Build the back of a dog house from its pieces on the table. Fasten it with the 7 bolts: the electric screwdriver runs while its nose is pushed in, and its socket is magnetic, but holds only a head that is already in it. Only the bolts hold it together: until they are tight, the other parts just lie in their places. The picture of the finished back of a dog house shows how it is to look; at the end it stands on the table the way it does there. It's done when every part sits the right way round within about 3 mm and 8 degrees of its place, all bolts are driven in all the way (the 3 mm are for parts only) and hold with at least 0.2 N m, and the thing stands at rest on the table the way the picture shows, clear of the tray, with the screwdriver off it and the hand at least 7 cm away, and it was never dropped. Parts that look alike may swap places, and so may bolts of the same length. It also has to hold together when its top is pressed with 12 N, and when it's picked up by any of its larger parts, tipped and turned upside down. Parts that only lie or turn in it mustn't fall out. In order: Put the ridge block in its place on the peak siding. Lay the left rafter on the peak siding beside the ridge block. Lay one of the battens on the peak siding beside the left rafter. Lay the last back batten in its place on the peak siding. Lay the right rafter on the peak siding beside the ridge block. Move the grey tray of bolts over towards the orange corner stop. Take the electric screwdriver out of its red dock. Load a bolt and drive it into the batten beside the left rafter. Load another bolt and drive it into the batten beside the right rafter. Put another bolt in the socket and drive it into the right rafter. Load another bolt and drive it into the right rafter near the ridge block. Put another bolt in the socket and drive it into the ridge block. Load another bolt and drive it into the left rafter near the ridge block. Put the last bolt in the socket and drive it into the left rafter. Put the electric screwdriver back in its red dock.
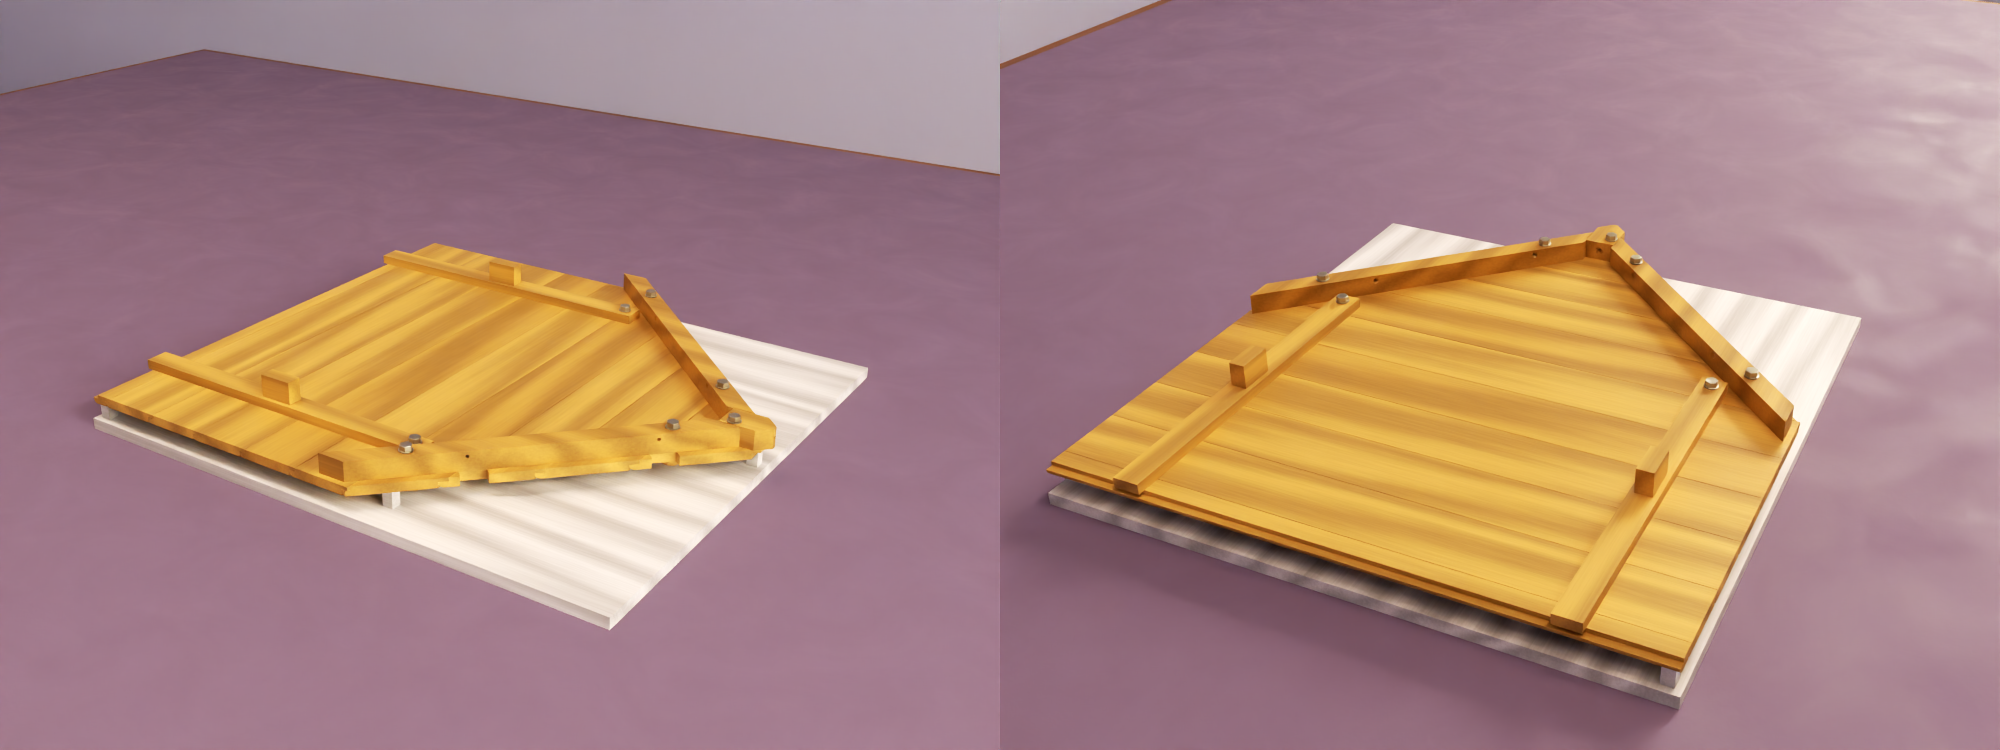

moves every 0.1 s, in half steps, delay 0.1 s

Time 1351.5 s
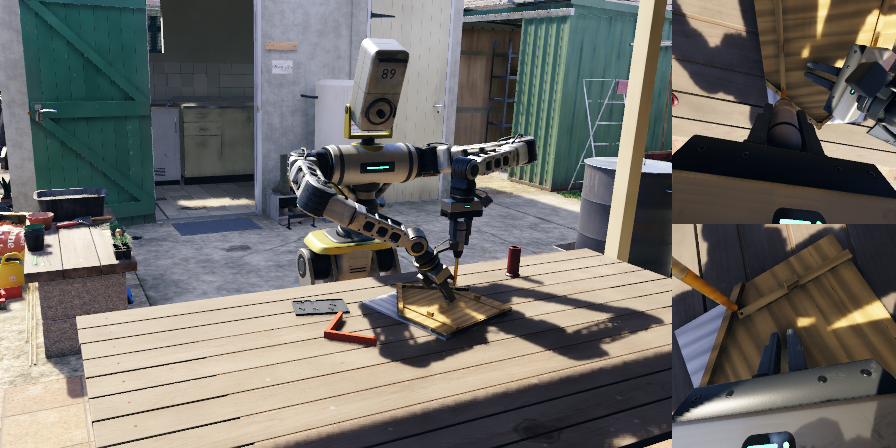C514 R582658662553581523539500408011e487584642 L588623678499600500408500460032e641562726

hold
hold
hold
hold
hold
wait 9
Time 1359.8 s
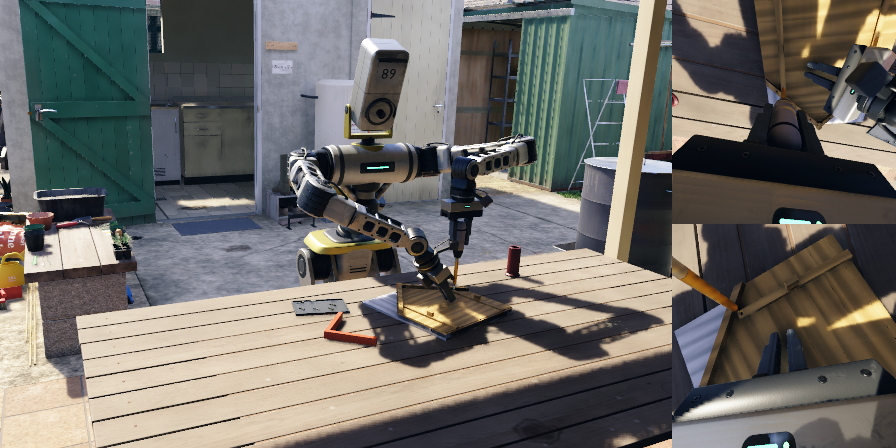C514 R582658662553581523539500408011e487584642 L588623678499600500408500460032e641562726

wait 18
R500502500
hold
hold
hold
hold
hold
hold
hold
hold
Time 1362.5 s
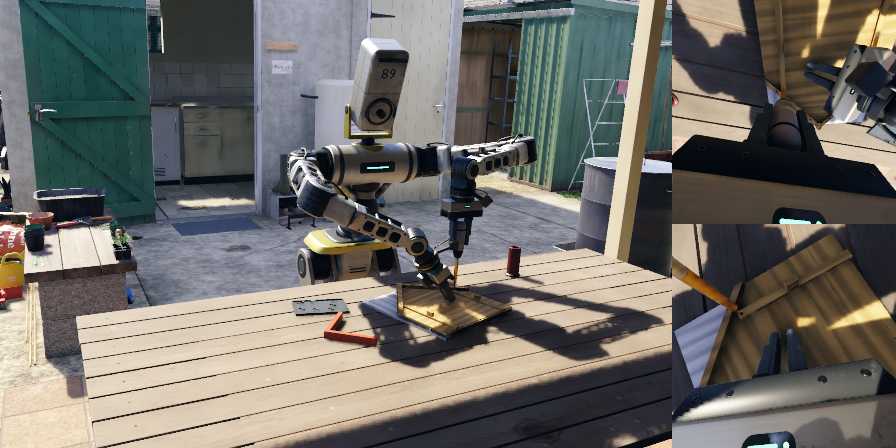C514 R582658662553582523539500408011e487584642 L588623678499600500408500460032e641562726

hold
hold
hold
hold
hold
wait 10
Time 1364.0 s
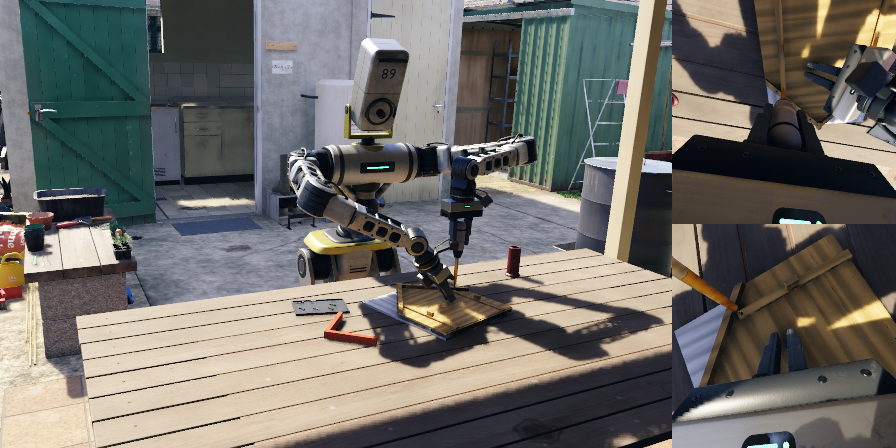C514 R582658662553582523539500408011e487584642 L588623678499600500408500460032e641562726

hold
hold
hold
hold
hold
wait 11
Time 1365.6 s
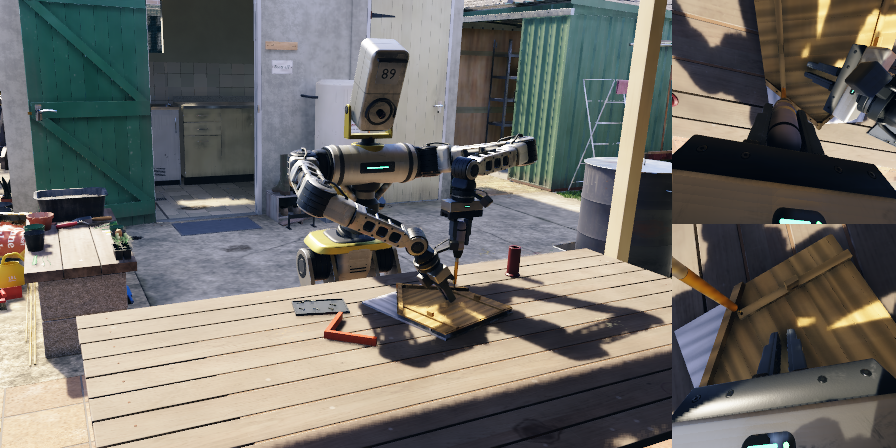C514 R582658662553582523539500408011e487584642 L588623678499600500408500460032e641562726

hold
hold
hold
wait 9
L500500500
L500502503
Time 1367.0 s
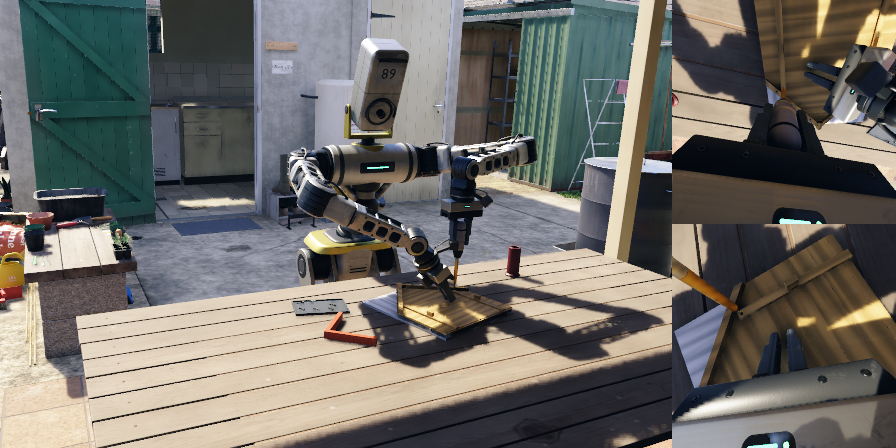C514 R582658662553582523539500408011e487584642 L588623678499600500408500460032e641562726

L500506503
L501506502
hold
L500502500
hold
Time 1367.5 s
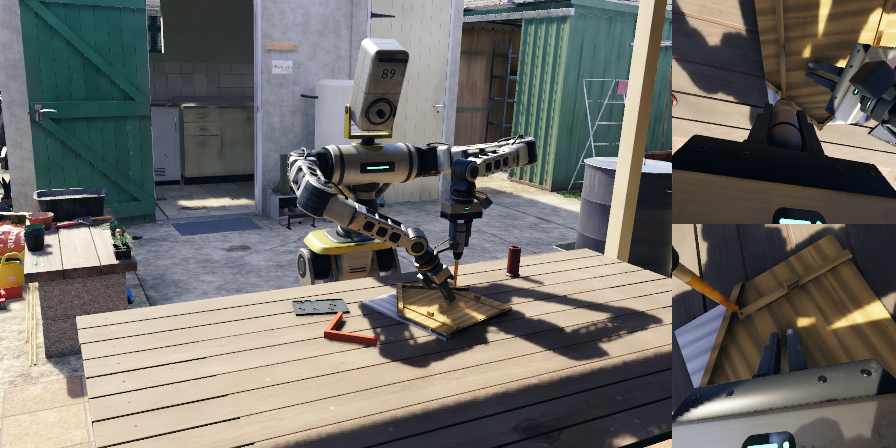C514 R582658662553582523539500408011e487584642 L588625678499600500408500460032e642562726

L500500500
L498502501
L500504503
hold
L500500500
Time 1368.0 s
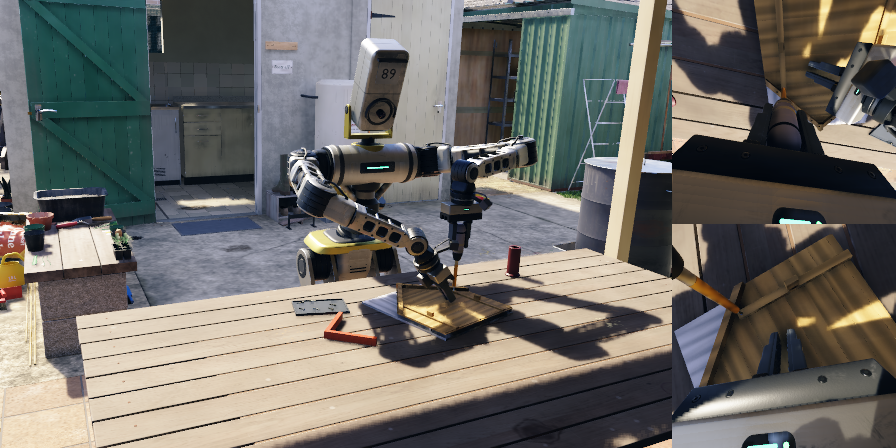C514 R582658662553582523539500408011e487584642 L588626678499600500408499460032e642563726

L500500500
hold
hold
hold
hold
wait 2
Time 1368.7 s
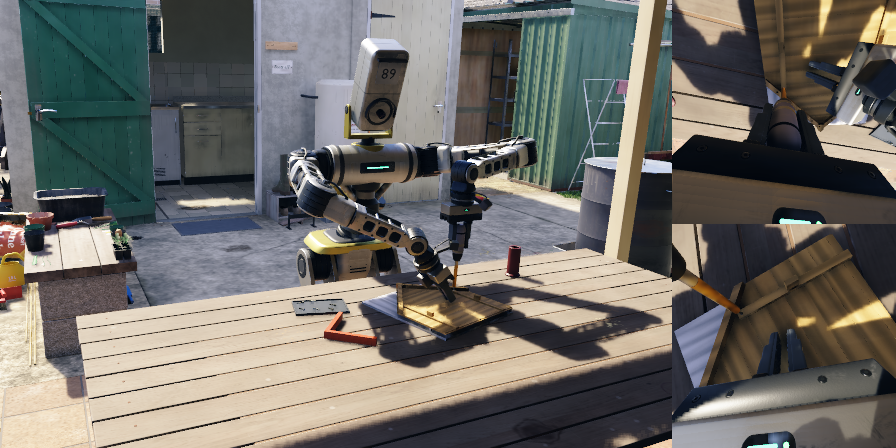C514 R582658662553582523539500408011e487584642 L588626678499600500408499460032e642563726

hold
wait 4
L500502500
L500506500
L500508500
L501508502
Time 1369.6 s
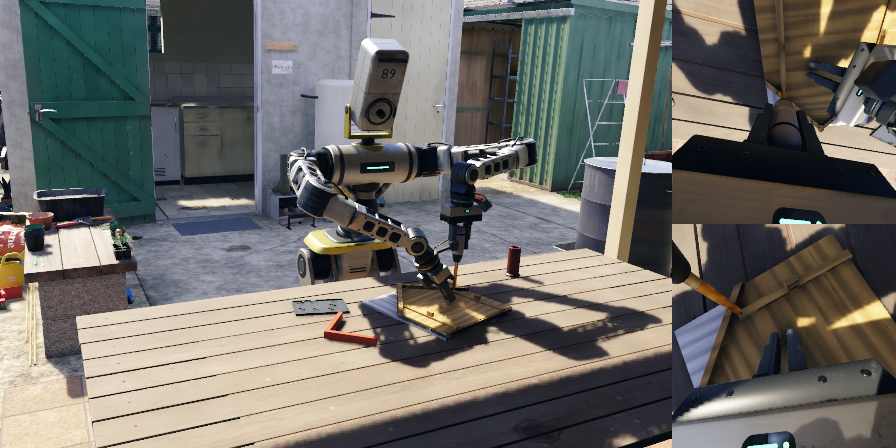C514 R582658662553582523539500408011e487584642 L588627678499600500408499460032e642563726

L500508503
L500510503
L500510500
L500510500
hold
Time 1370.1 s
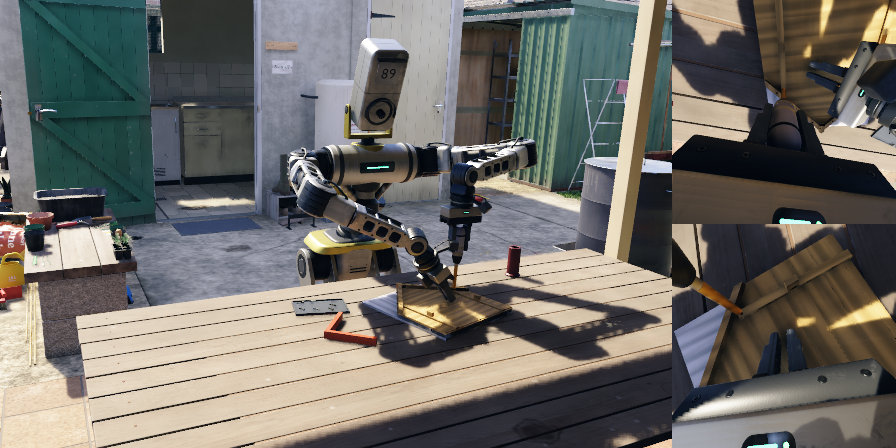C514 R582658662553582523539500408011e487584642 L588628678499600500408499460032e642564726

hold
L500510503
hold
L501508502
L501508502
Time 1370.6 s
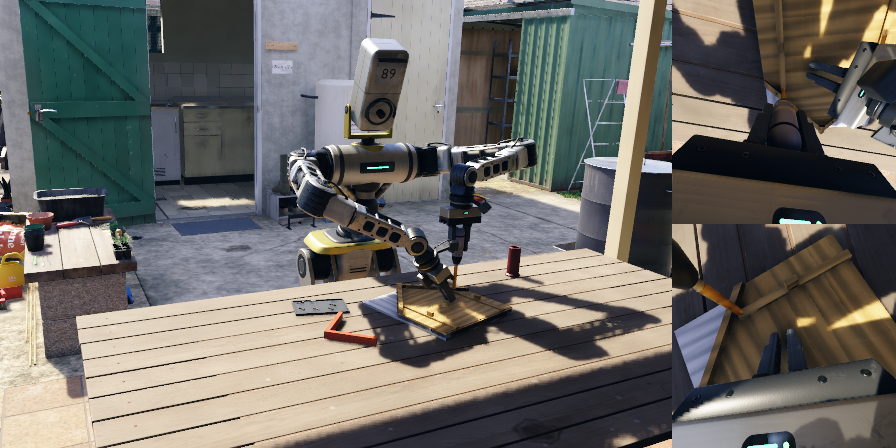C514 R582658662553581523539500408011e487584642 L588628678500600499408500460032e642564726

hold
L500510500
hold
hold
hold
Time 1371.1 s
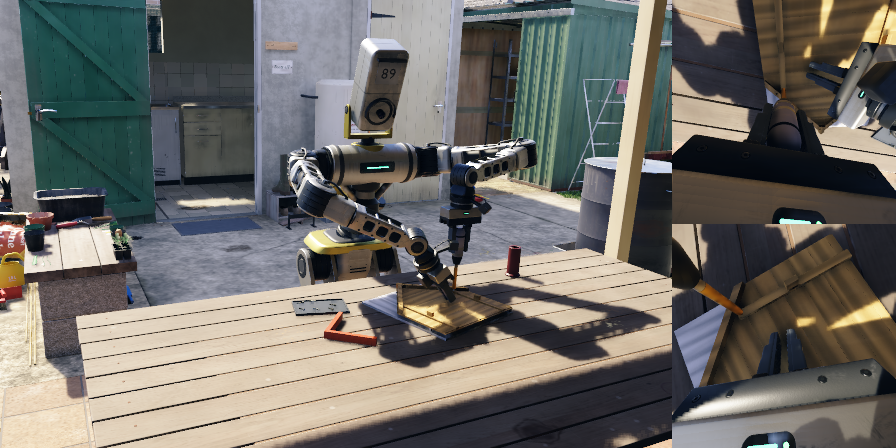C514 R582658662553581523539500408011e487584642 L588628678500600500408500460032e642564726

hold
L501510502
hold
L502508503
hold
